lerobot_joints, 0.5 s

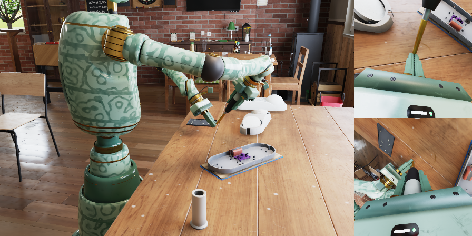R joints 80 29 -78 59 147 -114 48, 530 -168 174, -37 44 -82, 19 -83 -53, 30. L joints 69 12 -100 92 42 -53 67, 472 -100 66, 43 -51 -75, -76 -64 0, 1. Torso joints 332. Base. Camera -52 -1305 542, 26 91 -32, 96 -29 -2
{"right_j1.pos": 80.4, "right_j2.pos": 29.4, "right_j3.pos": -78.0, "right_j4.pos": 58.7, "right_j5.pos": 147.3, "right_j6.pos": -113.6, "right_j7.pos": 47.9, "right_grip.pos": 27, "left_j1.pos": 69.3, "left_j2.pos": 12.4, "left_j3.pos": -100.1, "left_j4.pos": 92.3, "left_j5.pos": 42.2, "left_j6.pos": -53.2, "left_j7.pos": 67.1, "left_grip.pos": 1, "t1.pos": 332.3, "forward.pos": 0.0, "left.pos": 0.0, "turn_left.pos": 0.0}

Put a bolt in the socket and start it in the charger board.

{"right_j1.pos": 82.3, "right_j2.pos": 30.2, "right_j3.pos": -82.2, "right_j4.pos": 59.4, "right_j5.pos": 149.2, "right_j6.pos": -110.6, "right_j7.pos": 65.0, "right_grip.pos": 0, "left_j1.pos": 69.3, "left_j2.pos": 12.4, "left_j3.pos": -100.0, "left_j4.pos": 92.4, "left_j5.pos": 42.1, "left_j6.pos": -53.3, "left_j7.pos": 67.2, "left_grip.pos": 0, "t1.pos": 332.3, "forward.pos": 0.0, "left.pos": -0.1, "turn_left.pos": 0.0}
